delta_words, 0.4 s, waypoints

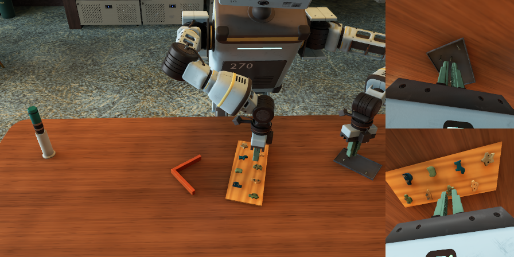R 227 829 872, 0 100 0, 24 0 97, 12. L 598 855 916, 2 100 -9, 98 0 21, 8. Base. Camera 893, 0 63 78, 100 0 0

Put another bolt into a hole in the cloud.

L right 2 down 22 near 4 cw 1 open 1
